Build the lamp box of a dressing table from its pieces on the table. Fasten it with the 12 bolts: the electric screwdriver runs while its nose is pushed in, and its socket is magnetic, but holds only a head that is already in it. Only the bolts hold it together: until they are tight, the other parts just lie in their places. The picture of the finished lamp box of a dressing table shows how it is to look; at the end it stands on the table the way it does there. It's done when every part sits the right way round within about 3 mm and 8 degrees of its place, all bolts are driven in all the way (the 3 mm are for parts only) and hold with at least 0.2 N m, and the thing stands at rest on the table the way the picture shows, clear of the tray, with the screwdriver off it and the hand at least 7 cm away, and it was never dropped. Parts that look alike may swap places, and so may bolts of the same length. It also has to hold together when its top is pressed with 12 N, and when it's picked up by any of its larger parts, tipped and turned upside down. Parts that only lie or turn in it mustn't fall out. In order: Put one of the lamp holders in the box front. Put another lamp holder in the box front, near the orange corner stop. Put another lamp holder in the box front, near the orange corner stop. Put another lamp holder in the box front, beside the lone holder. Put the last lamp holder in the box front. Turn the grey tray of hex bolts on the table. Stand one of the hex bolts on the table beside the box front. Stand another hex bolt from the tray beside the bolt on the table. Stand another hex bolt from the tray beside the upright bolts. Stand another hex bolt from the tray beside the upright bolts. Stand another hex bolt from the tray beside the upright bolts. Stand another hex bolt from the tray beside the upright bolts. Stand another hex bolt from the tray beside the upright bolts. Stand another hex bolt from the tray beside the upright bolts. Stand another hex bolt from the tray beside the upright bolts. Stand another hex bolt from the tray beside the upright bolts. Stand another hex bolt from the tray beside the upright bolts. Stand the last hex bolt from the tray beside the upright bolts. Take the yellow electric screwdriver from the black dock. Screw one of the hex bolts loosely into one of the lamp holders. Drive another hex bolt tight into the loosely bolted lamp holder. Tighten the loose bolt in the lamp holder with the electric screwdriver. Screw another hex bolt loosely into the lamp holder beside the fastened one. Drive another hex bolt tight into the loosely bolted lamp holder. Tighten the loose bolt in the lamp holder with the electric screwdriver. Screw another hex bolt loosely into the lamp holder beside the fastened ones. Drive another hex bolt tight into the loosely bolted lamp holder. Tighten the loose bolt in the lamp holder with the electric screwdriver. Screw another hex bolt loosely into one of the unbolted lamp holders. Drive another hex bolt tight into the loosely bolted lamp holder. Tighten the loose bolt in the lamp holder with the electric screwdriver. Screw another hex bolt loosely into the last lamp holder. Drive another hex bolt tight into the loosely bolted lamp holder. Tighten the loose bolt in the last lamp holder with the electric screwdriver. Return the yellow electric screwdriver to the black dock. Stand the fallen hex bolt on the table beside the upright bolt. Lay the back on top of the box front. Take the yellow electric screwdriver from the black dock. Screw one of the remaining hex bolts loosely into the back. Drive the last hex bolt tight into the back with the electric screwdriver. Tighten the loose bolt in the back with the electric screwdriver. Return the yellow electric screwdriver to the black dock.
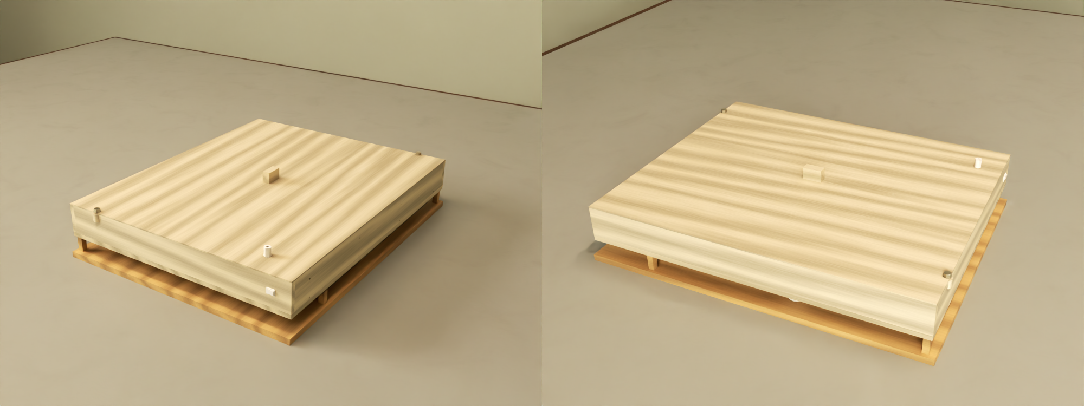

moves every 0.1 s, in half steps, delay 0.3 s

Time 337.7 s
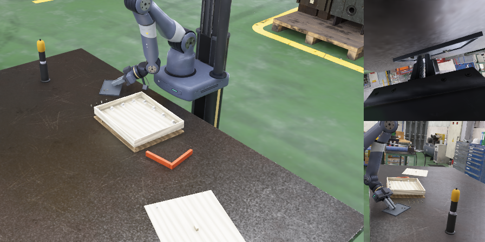C533 R430764739417554510488500401007e462651718

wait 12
R500498502
R500494500
R502488500
R502482500
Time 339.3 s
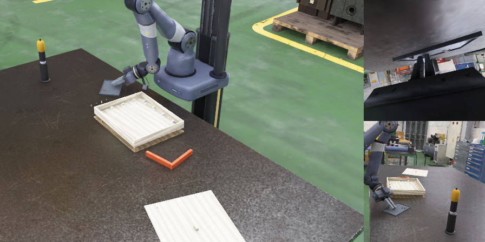C533 R430764739417554510488500401006e462650718

R498478500500502502500
R491478487503508505500
R486480472506516508500
R481486460502526507500
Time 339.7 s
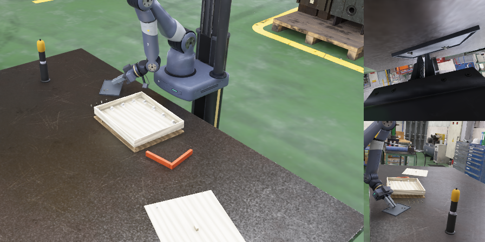C533 R430761739416554510488500401006e465647720

R479492458498536501500
R479496458488544497500
R481500458479546493500
R479502460474548488500
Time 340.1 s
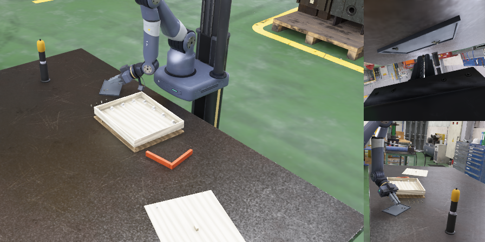C533 R426757732417550524473501404006e473644717

R481502460469548482500
R481502460463546481500
R480500462462544480500
R482502465462540478500
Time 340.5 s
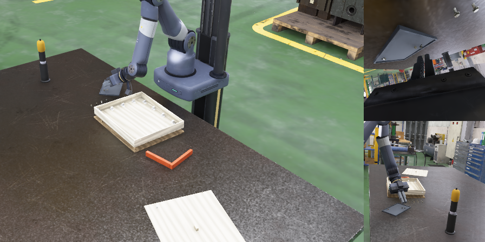C533 R421757723433561543441491420006e476641718

R482502465458538478500
R482502465456536477500
R482500463454534477500
R482502463452532478500
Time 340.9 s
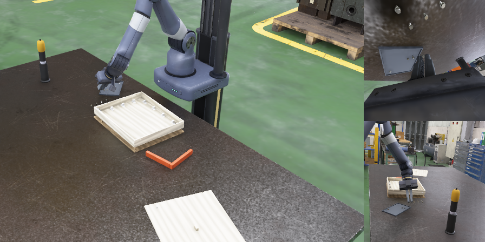C533 R417758714458581540417483447006e474639723

R480502462452532478500
R481504460451530480500
R481506458451530482500
R481508458451530482500
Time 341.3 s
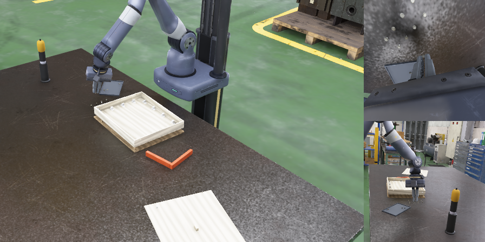C533 R413758706480597516404484476006e469638730

R482512463456528485500
R486518472468520488500
R494520482479512493500
R500520492491506496500
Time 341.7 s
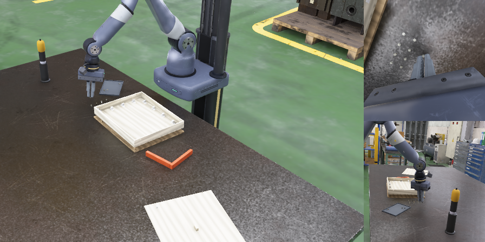C533 R408760697494598483400494503006e463640735

R502516500
R501510502
R503506503
R504504501
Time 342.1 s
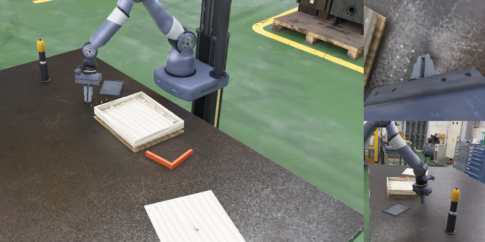C533 R407764693497596471401500511006e458643736

hold
hold
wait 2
R502500500500500500510
hold
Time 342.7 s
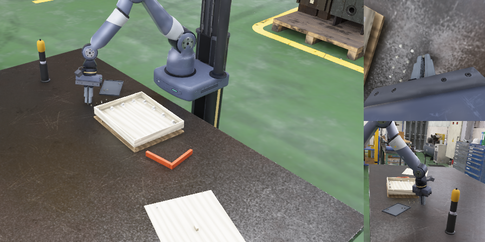C533 R407765694496596471401500512006e457644736

hold
hold
hold
hold
hold
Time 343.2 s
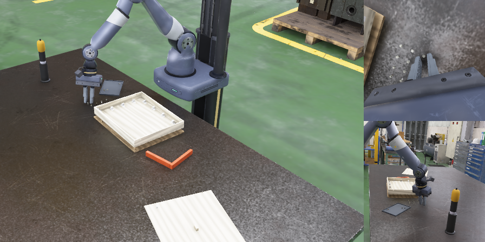C533 R407766693497596471401500511016e457644736

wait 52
R500494502
R501486502500500500506
R503474505500502500500
R507470514500510498500
R518476537506528493500
R529486558513546489500
R535492566515554487500
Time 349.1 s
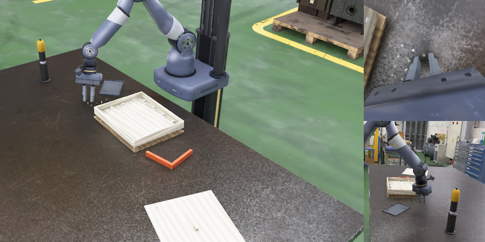C533 R407763694497596471401500512022e458643737

R535496566515556487500
R534500566515554489500
R533502568515556489500
R532502565516554492500
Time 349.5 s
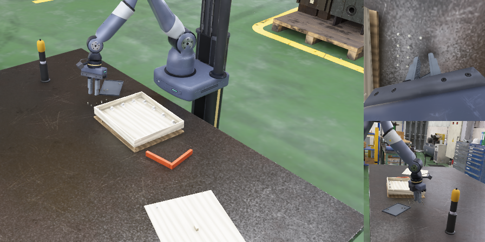C533 R413759705496598480409505542022e464637741

R529504558516548494500
R524508545511538497500
R519510533509528496500
R510508519505514497500
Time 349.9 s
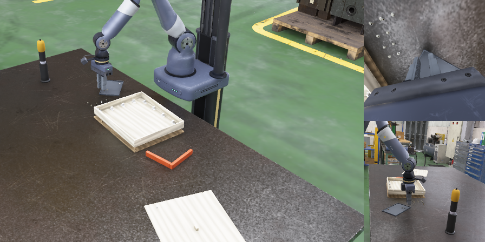C533 R420760719498600493435504576022e468634745

R504508507502506499500
R501504502
hold
hold
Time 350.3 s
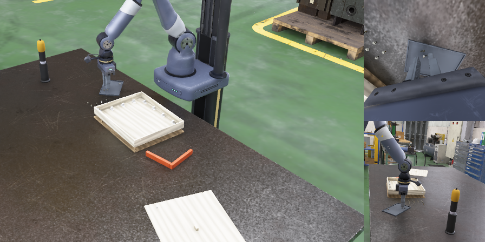C533 R424761726499600500452500588022e468633746

hold
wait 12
R502500500500500500493
R501508502
R501514502
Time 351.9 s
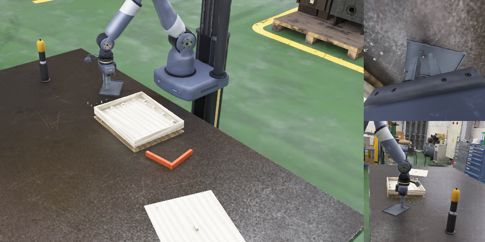C533 R424762727500600500453500588022e468633746

R500512502
R500508500
R500508500
R502508500
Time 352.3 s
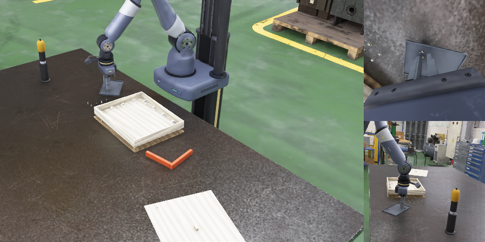C533 R424764727500600500453500588015e466634745

hold
hold
hold
hold
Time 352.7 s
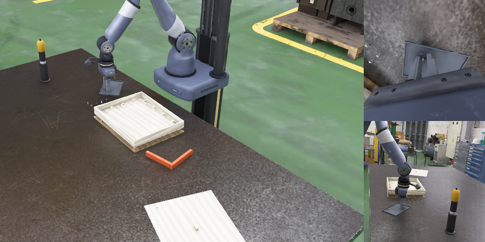C533 R424766727500600500453500588015e465635745

R500500500
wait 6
R500498502500500500497
hold
R500500500500500500497
R502500500500500500497
hold
R500500500500500500497
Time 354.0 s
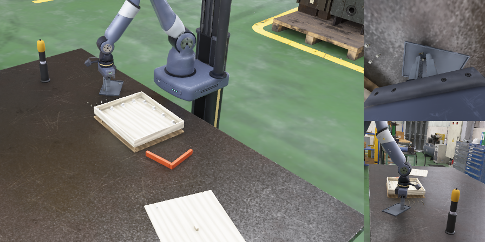C533 R424766727500600500453500588012e465635745

R500500500
hold
hold
hold
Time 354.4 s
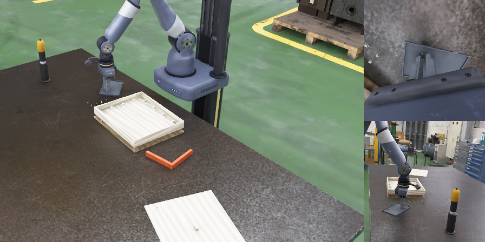C533 R424766727500600500453500588011e465635744

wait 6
R501498502
R501496502
R500490500
R500486500500498500500
R508486500500494500500
R515488497500490500500
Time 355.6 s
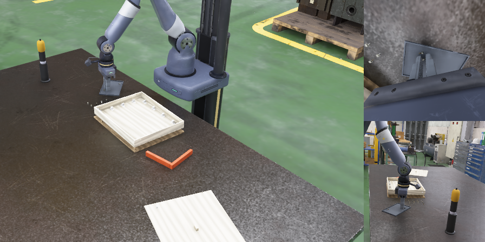C533 R424765727500600500453500588011e465635745

R519498498500488500500
R519510498500490500500
R511514498500494500500
R502512499
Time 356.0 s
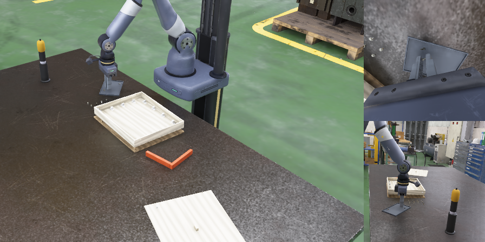C533 R426763726500600500448500586011e468633745

R500508500
hold
R501500502
hold
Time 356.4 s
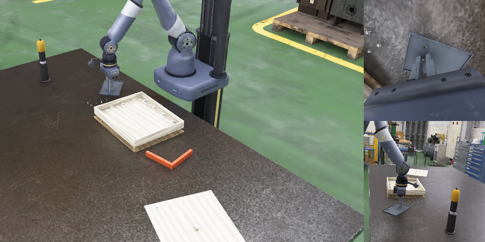C533 R428766726500600500445499584011e467634744

hold
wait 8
R500500500500500500505
hold
hold
